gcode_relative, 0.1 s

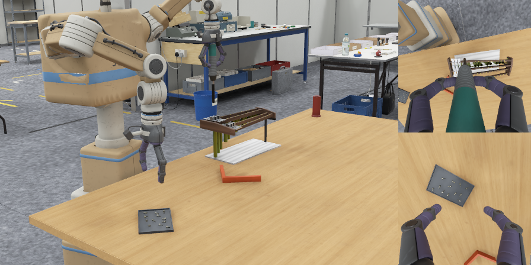R 376 -349 135, -6 0 -100, -84 54 5, 83, tips 0 -54 146, 0 46 146. L 312 266 345, 1 0 -100, 42 91 1, 24, tips 0 21 130, 0 -19 130. Base. Camera 1088 -1554 640, -40 87 -27, 91 41 -3

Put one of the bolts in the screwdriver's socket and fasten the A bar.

T1 G91 G1 X11.6 Y-4.5 Z-12.3 A-0.2 B-0.4 C-4.9 S65.0
T1 M100 (thumb) 0.0 2.1 -0.1
T1 M100 (index) 0.0 -6.7 -7.7
T2 G91 G1 X0.0 Y0.0 Z0.0 A0.0 B0.0 C0.0 S8.9
